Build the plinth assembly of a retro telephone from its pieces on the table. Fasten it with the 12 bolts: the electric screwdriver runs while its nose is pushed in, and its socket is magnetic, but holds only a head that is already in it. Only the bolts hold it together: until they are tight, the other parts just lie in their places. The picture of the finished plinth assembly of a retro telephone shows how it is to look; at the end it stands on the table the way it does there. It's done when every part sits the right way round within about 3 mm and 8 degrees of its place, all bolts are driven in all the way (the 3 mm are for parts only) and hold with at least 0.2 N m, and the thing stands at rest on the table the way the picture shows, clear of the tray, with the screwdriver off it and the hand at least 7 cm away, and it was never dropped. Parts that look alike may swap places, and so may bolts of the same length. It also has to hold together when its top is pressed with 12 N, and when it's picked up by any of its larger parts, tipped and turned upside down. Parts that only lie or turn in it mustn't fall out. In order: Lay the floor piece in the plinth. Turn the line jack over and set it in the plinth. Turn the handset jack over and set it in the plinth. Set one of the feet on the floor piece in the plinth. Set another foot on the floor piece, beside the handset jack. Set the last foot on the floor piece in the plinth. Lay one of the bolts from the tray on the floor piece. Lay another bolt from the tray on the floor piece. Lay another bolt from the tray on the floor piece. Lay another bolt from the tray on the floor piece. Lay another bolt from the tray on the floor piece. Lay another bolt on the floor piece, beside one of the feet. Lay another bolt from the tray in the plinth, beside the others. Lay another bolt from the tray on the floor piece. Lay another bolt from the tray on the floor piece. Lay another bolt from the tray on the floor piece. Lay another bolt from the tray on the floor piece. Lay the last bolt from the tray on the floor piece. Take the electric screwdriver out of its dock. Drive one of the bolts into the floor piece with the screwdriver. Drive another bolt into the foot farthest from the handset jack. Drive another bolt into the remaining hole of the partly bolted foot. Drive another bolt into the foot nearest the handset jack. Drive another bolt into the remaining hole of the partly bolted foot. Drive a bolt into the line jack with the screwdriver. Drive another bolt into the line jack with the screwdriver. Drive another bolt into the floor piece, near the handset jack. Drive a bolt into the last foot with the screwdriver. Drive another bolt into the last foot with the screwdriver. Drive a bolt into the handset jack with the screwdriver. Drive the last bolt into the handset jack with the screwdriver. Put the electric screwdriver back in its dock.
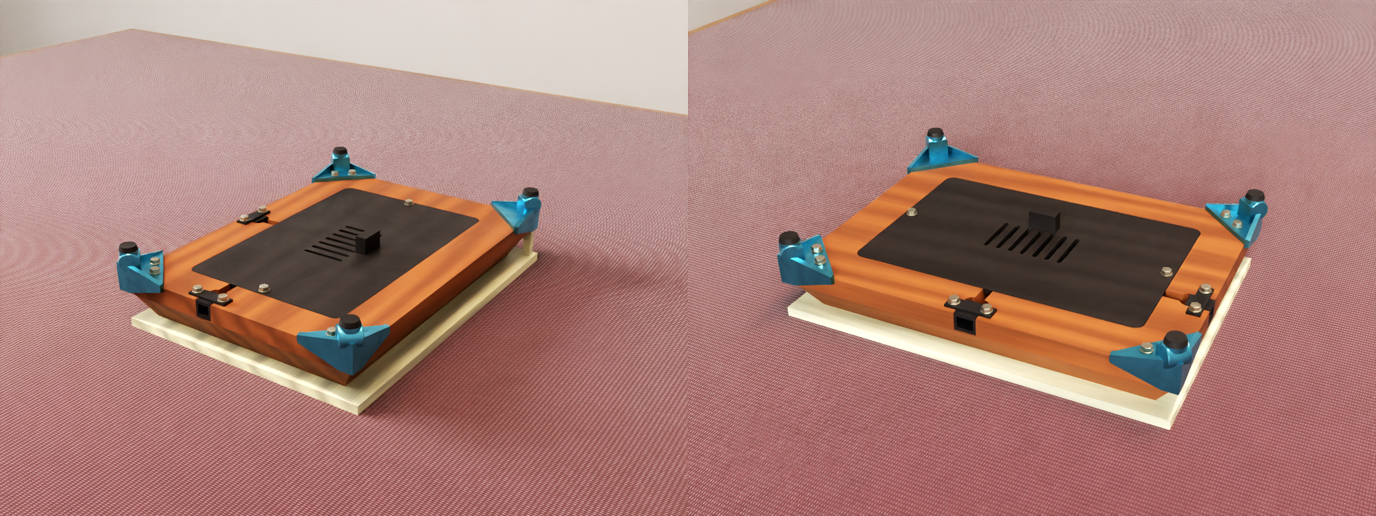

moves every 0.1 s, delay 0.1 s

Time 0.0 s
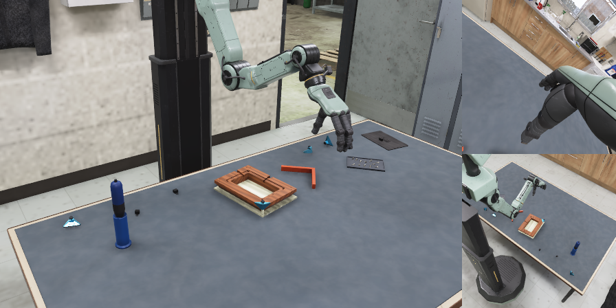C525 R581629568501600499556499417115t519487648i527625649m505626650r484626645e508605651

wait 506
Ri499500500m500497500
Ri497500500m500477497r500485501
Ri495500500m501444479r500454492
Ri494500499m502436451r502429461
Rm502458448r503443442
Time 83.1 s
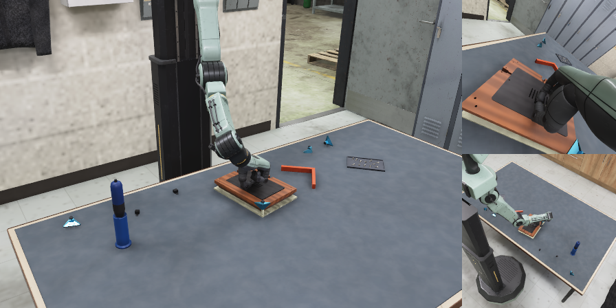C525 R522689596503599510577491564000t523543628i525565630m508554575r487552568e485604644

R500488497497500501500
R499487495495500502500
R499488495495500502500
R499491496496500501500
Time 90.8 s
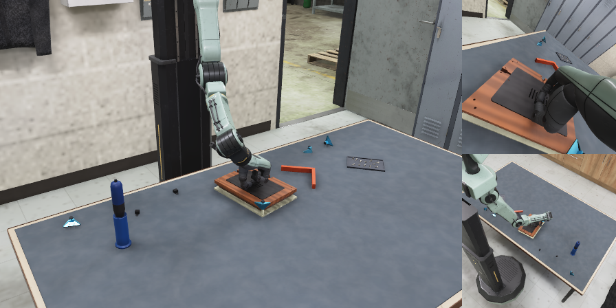C525 R522690596502600509578493563000t523542628i525565630m508554575r487552568e485604645

hold
R500502501501500498500
hold
hold
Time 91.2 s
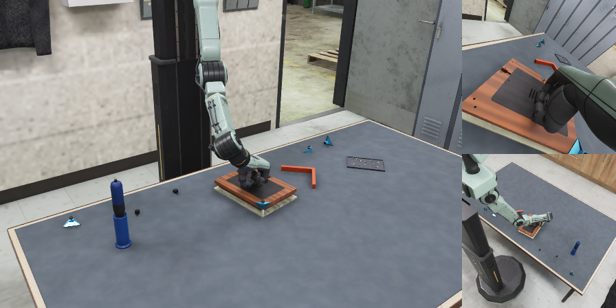C525 R522690596504599512577489562000t523543628i525565630m508554575r487552568e485603643

R501502501501500500500
hold
hold
hold
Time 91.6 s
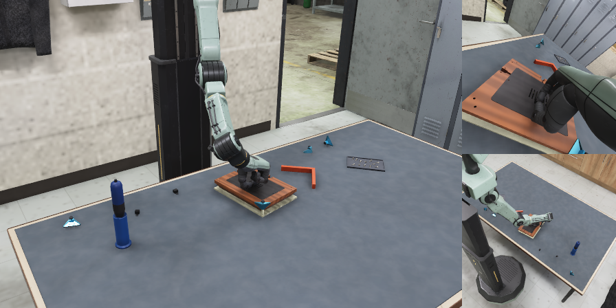C525 R522690596505599512577489562000t523543628i525565630m508554575r487552568e485603642

hold
hold
hold
Rt501507498
hold
hold
hold
hold
Ri501494496
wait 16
Rt501506498i501495497
Rt500502500i500498499
Rt500499500i500501500
hold
Rt500499500i500501500
Rt500498501i500501500
Rt500497501i499502500
Rt500492501i499507500m500499503r500499502
Rt500490502i499509500m500499507r500498506
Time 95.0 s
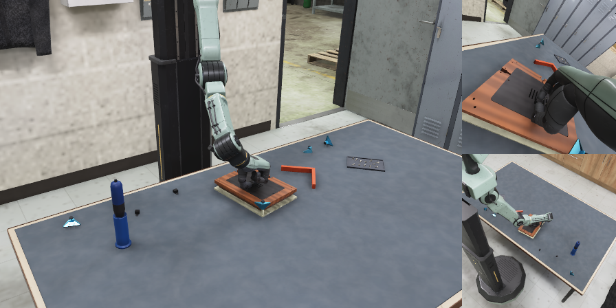C525 R522690596505599512577488562001t522541627i524568631m508554575r487552568e485603642

Rt500490502m500501508r500499506
Rt500492503m500500507r500499507
R499499500t500493502m500500507r500499506
R499495500t500494503m500500503r500498505
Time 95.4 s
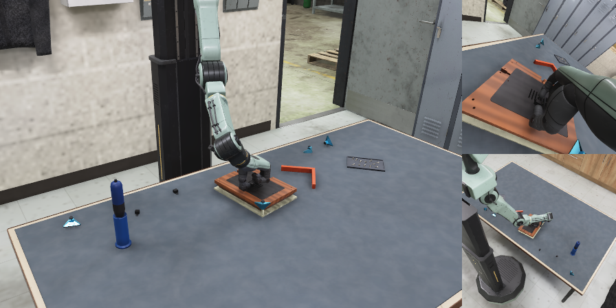C525 R522690596505599512577489562012t522533628i524576631m508553585r487550576e485603642

R500489500t500497502m500500503
R500483499t500503500
R500482499t500506499
R500485499t500506499m500500501
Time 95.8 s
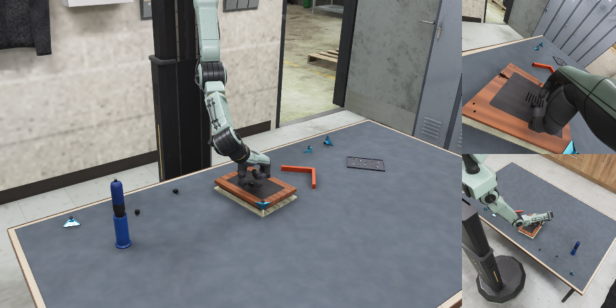C525 R522684596505599512577488562014t522531630i524576631m508553589r487548580e485604645

R500491499t500504499
hold
Rt500501500
hold
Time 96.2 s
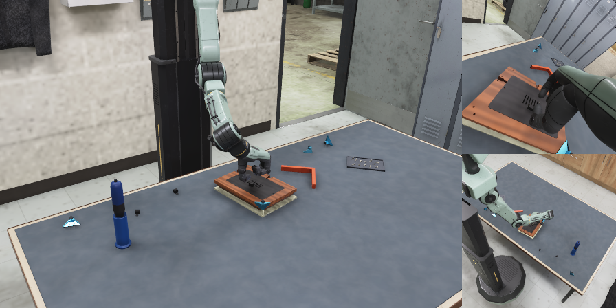C525 R522681595505599513577488562009t522536629i524576631m508553589r487548580e484605646

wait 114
R500499500
R500495500
R500489501
R500484501
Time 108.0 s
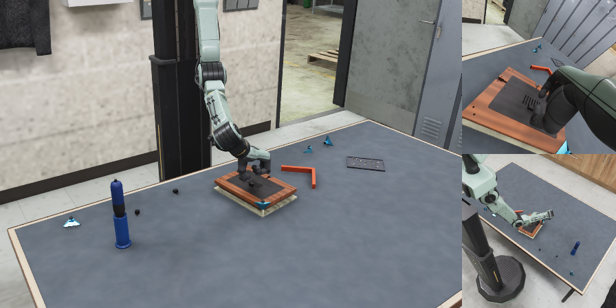C525 R522680595505599513577488562009t522536629i524576631m508553589r487548580e484605646

R500482500
R500488500
R501496500
hold
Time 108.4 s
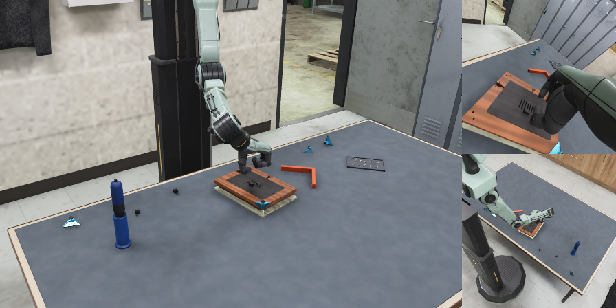C525 R522674596505599512577489562009t522536629i524576631m508553589r487548580e484606648

R500500500
hold
Ri500500501
Rt500496505i498506508
Rt500482516i496522517
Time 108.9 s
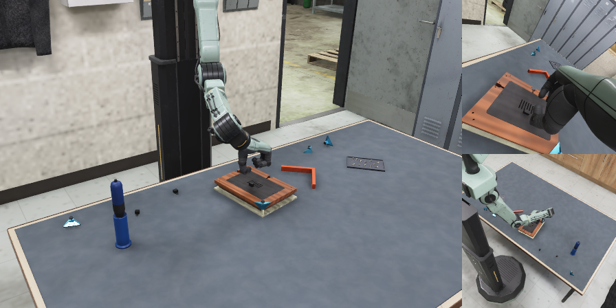C525 R522673596505599513577488562009t522536629i524576631m508553589r487548580e484605648

Rt501464519i496538516
Rt501462512i499538507
Rt498472503i500521501
Rt497487499i501509499
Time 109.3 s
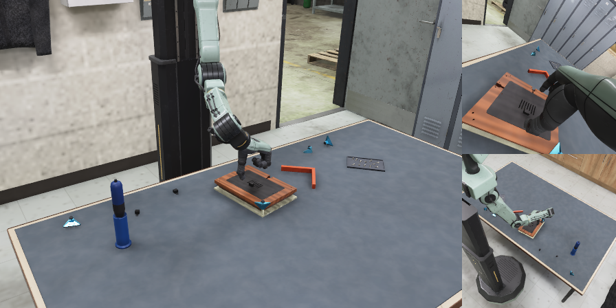C525 R522674596505599513577488562064t523502649i519616650m508553589r487548580e484605648

Rt497494498
hold
Ri500501500
Rt499506501i499493501
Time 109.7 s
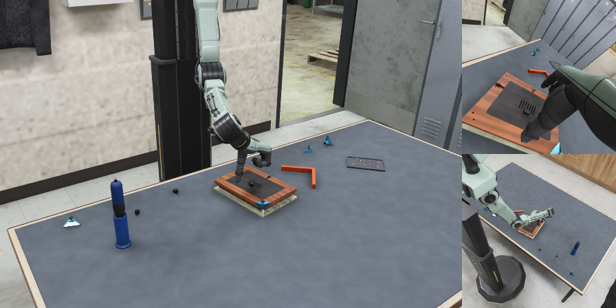C525 R522674596505599513577488562082t520488647i520625648m508553589r487548580e484605648

R497498500501504501500t500510502i500489502
R492496501501509502500t500512501i500488501
R488497502502513502500t500511500i500490500
R486499502503516502500t500510500i500490500
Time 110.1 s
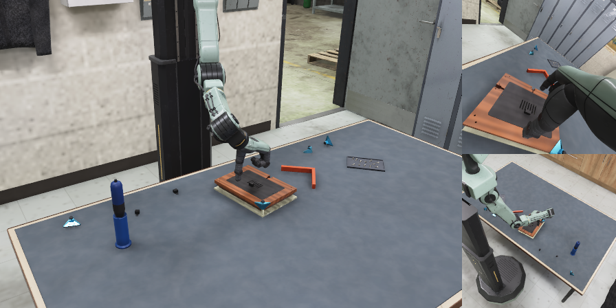C525 R521673596504599513581489557067t520497649i520614650m508553589r487548580e483606649

R485500501503518502500t500510500i500490500
R485500500503518502500t500511500i500490500
R485501501504518502500t500511500i500490500
R485501501504518502500t500510500i500490500
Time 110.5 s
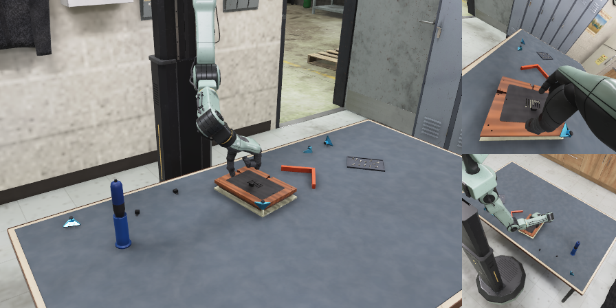C525 R514672597505598517594489533047t520510649i520600650m508553589r487548580e479609656

R485502502504517501500t500510500i500489500
R485502502504517501500t500509500i500489500
R485502502504518501500t500509500i501489500
R485502501504518501500t500509500i500495500
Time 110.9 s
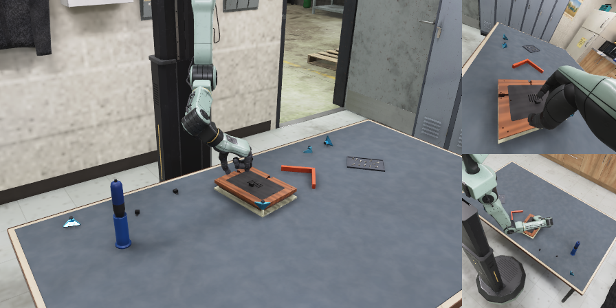C525 R508673598509597522599490506028t520523649i520587650m508553589r487548580e476611662

R484503502504517501500t500504500i500495500
R484502502504517500500t500502499i500495499m500500499
R484502502504517500500t500506498i501490498m500500497r500501497
R484502501504517500500t501511498i502487497m500500496r500500496
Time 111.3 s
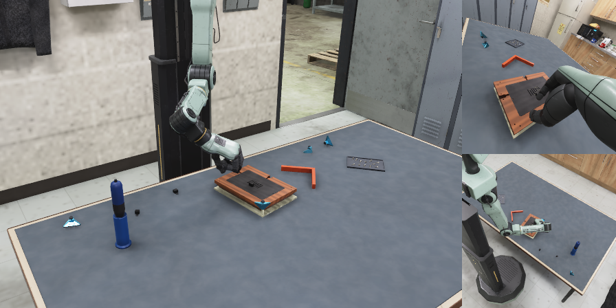C525 R502674598515596525597491478016t520530649i520579650m508553589r487548580e474612669

R485502501503518499500t501510498m500500496
R485502502503518499500t501507499m500500496r500500497
R484502503504517499500t499494502i498511503m500500503r500500504
R484502502504517499500m500500503
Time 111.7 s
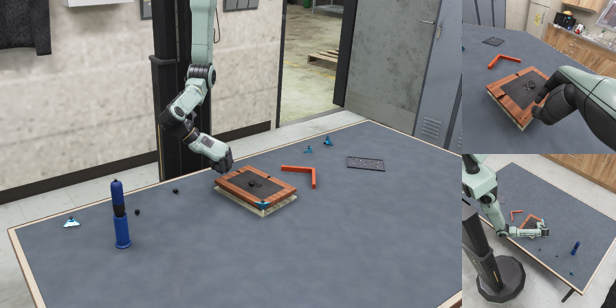C525 R495674599523594525587491452000t521541646i522566647m508553584r487548575e473613676

R484503502504518499500
R485503503503518498500m500500502
R484503502503517498500
R484503502503517498500m500500502
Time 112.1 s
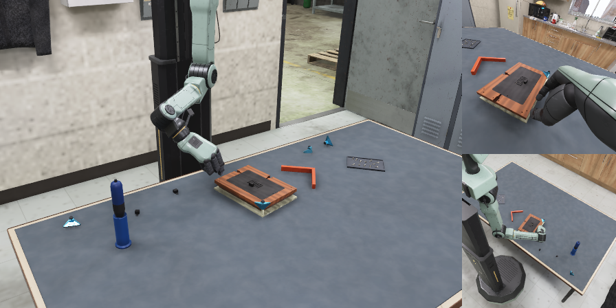C525 R489675599533592523571492430012t519534649i520578650m508553587r487548580e474614683

R484502502503517498500
R485503503503517497500
R485503503502518497500
R485503503502518497500
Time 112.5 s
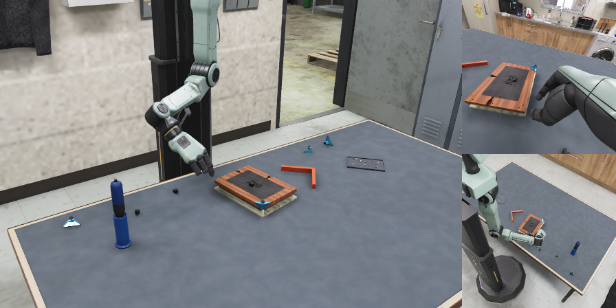C525 R482676600542589517550493413013t519534649i520578650m508553589r487548580e477614688

R484503503502517497500
R484503503502517497500
R485503503502518497500
R485504504502518497500
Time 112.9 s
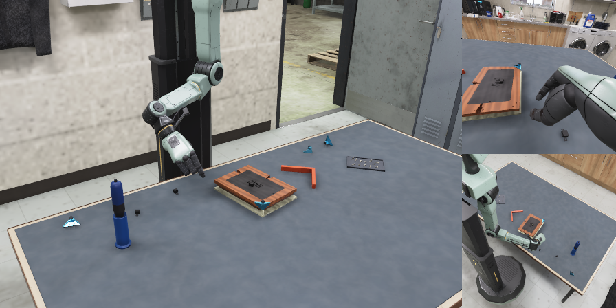C525 R475677600550586507524494403013t519533649i520578650m508553589r487548580e480614694

R485504504501517497500
R486503504500517497500
R485503504500518496500
R485504504501518496500
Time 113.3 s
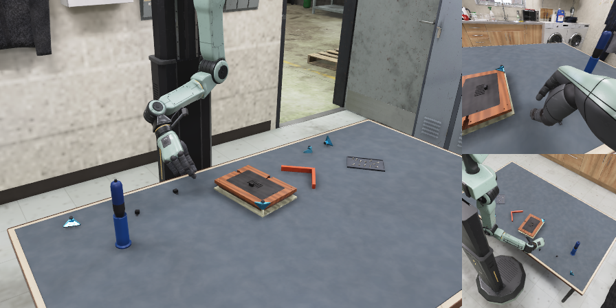C525 R469678601556583494497495400013t519533649i520578650m508553589r487548580e485613699

R485504504500518496500
R486504504500518497500
R486505504500517497500
R486505504499517497500
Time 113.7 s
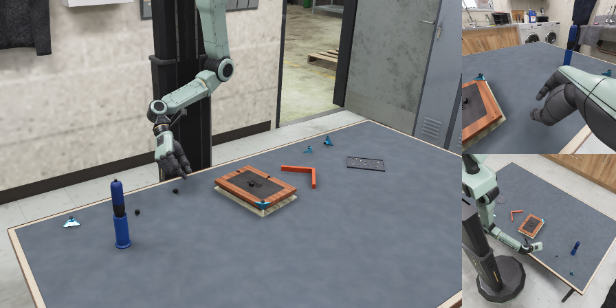C525 R462680602557579479469497405013t519533649i520578650m508553589r487548580e491612703

R486505504498518496500
R486505504499518496500
R486505504499518497500
R487505504498518497500
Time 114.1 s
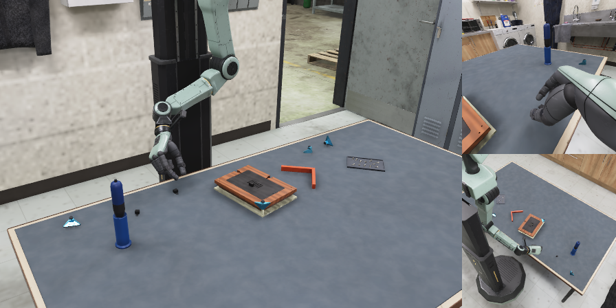C525 R455682603554575462445498417013t519533649i520578650m508553589r487548580e496611705

R488506503498518497500
R488506503498517497500
R490507503498514498500
R493507502498511499500
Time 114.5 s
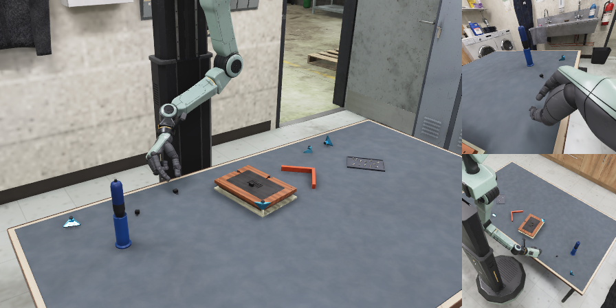C525 R449684604546571447425499434013t519533649i520578650m508553589r487548580e500609709

R496505501499506500500
R499502500500502500500
R500500500
hold
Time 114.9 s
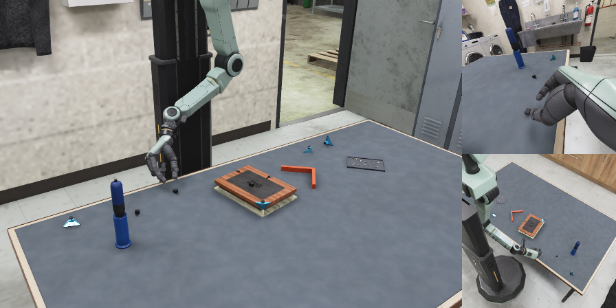C525 R446686604541569441418499442013t519534649i520578650m508553589r487548580e500609710

hold
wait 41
R501501499
R505505495
R509510490500499501500
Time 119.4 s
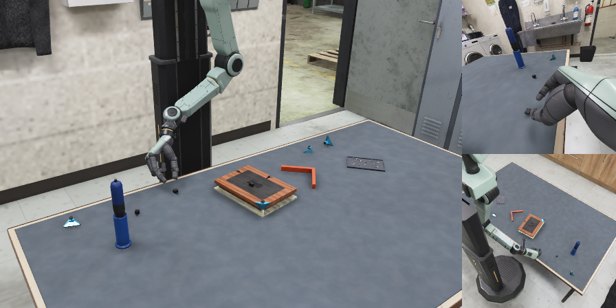C525 R447686604541569441418499442013t519534649i520578650m508553589r487548580e500609710

R511512488
R510512489501499501500
R506509493
R503507497
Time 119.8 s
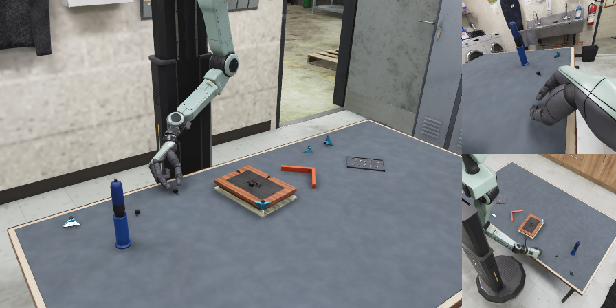C525 R451691600541570442419499441013t519534649i520578650m508553589r487548580e495610711

R502507498
R502507498
R501504499
hold
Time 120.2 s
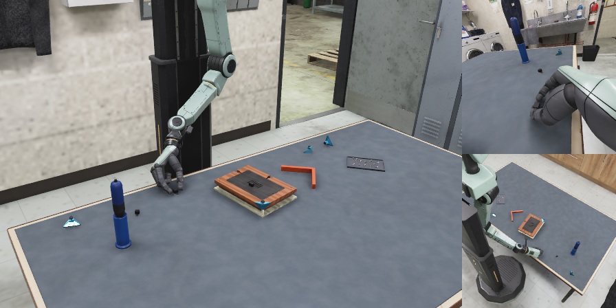C525 R452694598541570442419499441013t520534649i520578650m508553589r487548580e493610710

hold
Rt498499500
hold
Rt498501500i500496500
Rt499504500i501494500
Ri501494500
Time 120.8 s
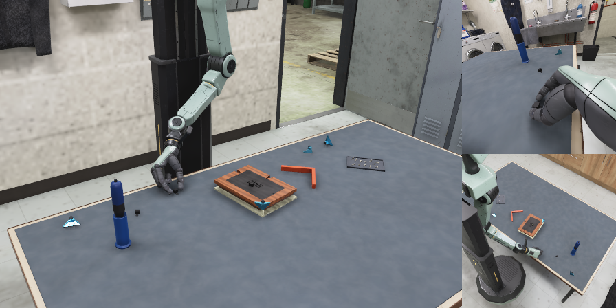C525 R452694598541570442419499441011t521534648i521576651m508553589r487548580e493610710

R500502499t499504500i501494500
Rt498505500i500494500
Rt498505500i501494500
Rt498506500i501493500
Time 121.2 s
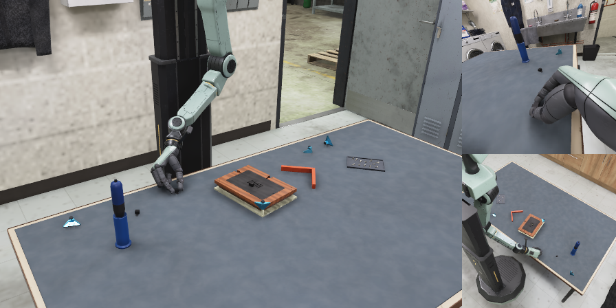C525 R452694599542570442419499441005t522536649i521569651m508553589r487548580e493610710

Rt498504499i501497499
Rt498508498i501494498m500500499r500500498
Rt498509497i501493497m500499496r500500496
Rt498511497i501492497
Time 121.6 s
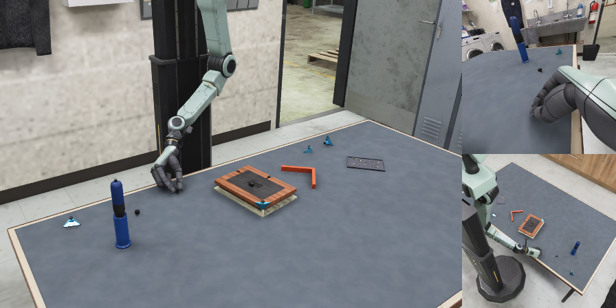C525 R452694599542570442419499441004t522537650i522567651m508553589r487548579e493610710

Rm500500496r500500496
Ri501493498m500500496r500500497
Rm500500496r500500497
Rm500500496r500501497
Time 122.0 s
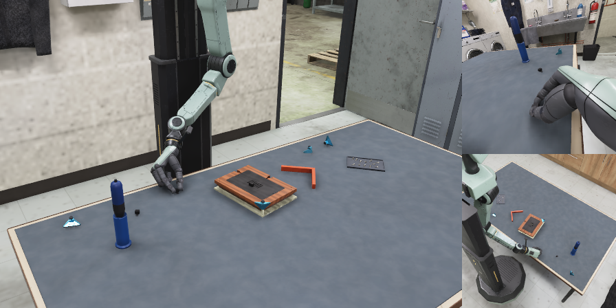C525 R452694599542570442419499441003t522537649i522566651m508552583r487548574e493610710

Rm500500497r500501497
Rm500501497
Rr500501498
hold
Rr500501499
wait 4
R500501499t499510498
R500498499
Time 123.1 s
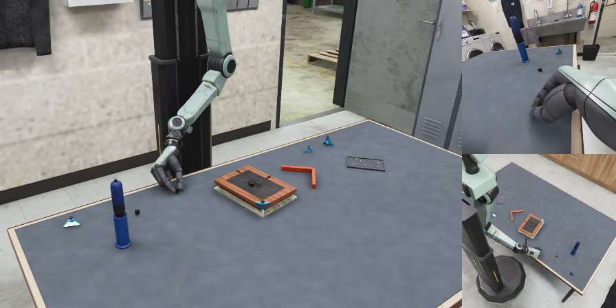C525 R452694599542570442419499441004t522537649i522566651m508553578r487551569e493610710

R499494499
R499490499
R500487500
R501482500
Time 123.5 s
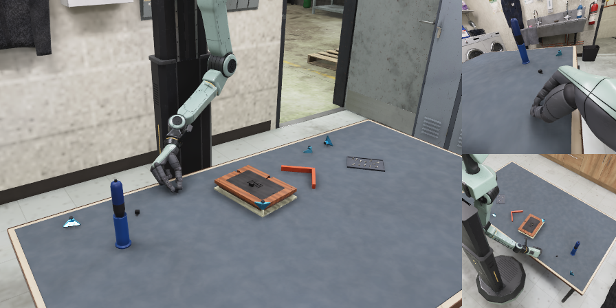C525 R452692598541571442419499441003t520538649i522567651m508553578r487551569e493610711

R501476499
R500476499
R500480500t501509498
R500488500
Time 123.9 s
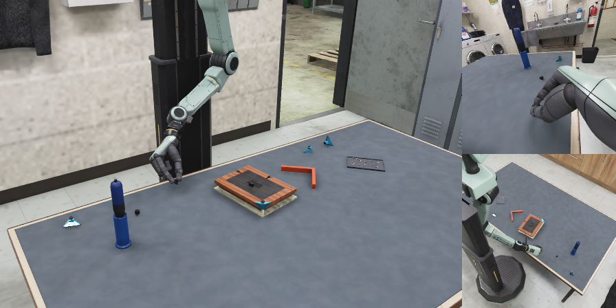C525 R452682598541571442419499441003t520538649i522567651m508553578r487551569e496609715

hold
hold
Rt502509498
hold
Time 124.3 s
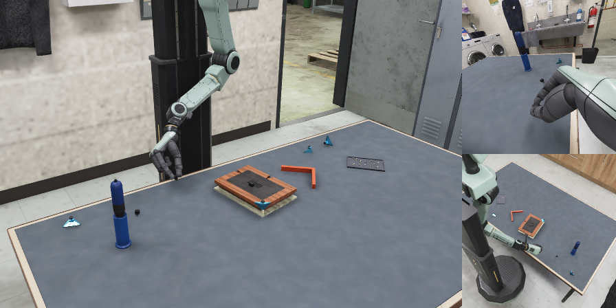C525 R452679598541571442419499441003t520538649i522567651m508553578r487551569e496608715

B497500500
B488500500
B476500500
B470500500
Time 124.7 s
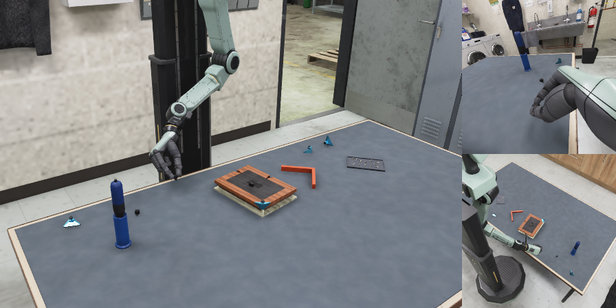C525 R451680599541571442419499441003t521538649i522567651m508553578r487551569e495608717

B474500500
B486500500
hold
hold
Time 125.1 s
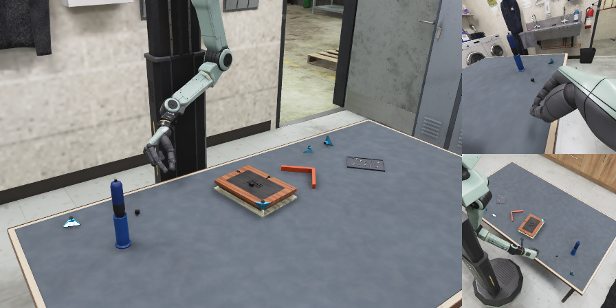C525 R444679610541570442419499441003t521538649i522567651m508553578r487551569e489608726

hold
hold
hold
hold
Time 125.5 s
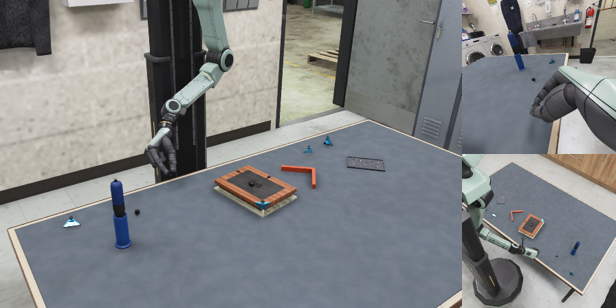C525 R445680608541571442419499441003t521538649i522567651m508553578r487551569e490608725

hold
hold
hold
hold
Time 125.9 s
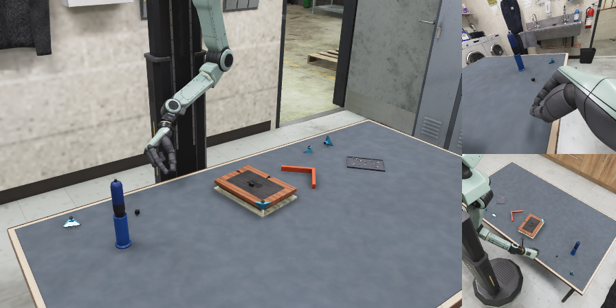C525 R445680608541571442419499441003t521538649i522567651m508553578r487551569e490608725

hold
hold
R501498498502497500500
R501495496504494501500
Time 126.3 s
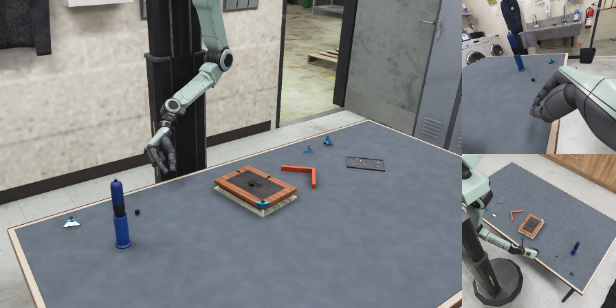C525 R445679608541570442419499441003t521538649i522567651m508553578r487551569e490608725

R499494495507491502500
R500496494510488503500
R501497492511487504500
R501498491512487504500
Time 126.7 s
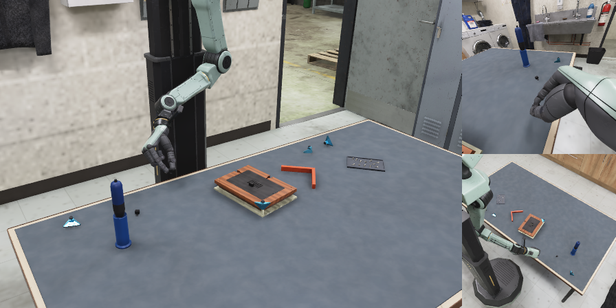C525 R446678607546577455428503431003t521538649i522567651m508553578r487551569e487610722

R502499492513487504500
R503499492513488505500
R503500492512489506500
R503500492512489507500
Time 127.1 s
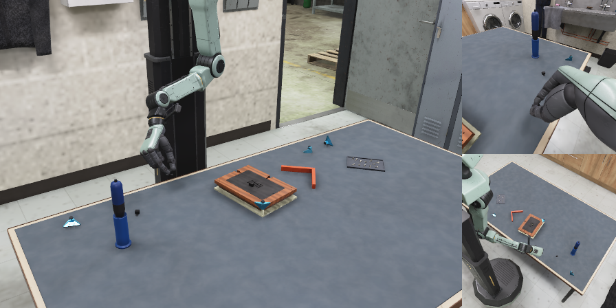C525 R447678604546586480441513420003t521538649i522567651m508553578r487551569e480612714

R504500492512490508500
R504500492512490509500
R505501492512491509500
R505502492512492510500
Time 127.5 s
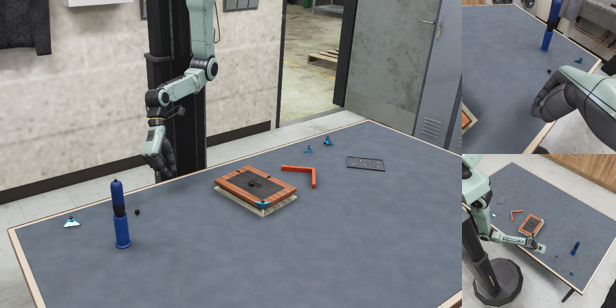C525 R448679602537593503452521415003t521538649i522567651m508553578r487551569e473614706

R506503493512492512500
R507503493510493513500t502509498
R507503494509494513500
R507504494509494514500
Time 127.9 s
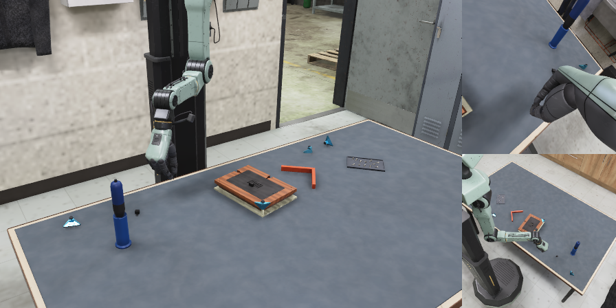C525 R450680599518596522457528414003t522538649i522567651m508553578r487551569e469614698

R507504494508494515500
R507504496506495515500
R507504496505496516500t497504499i500496499
R507505496504496517500t497503499
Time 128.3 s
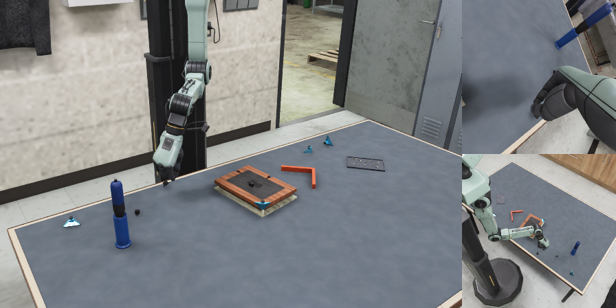C525 R452682598495594534458529414000t523545648i523561649m508553578r487551569e469614691

R498498501498501494500i501496499
Rt499504499i501496499
hold
hold
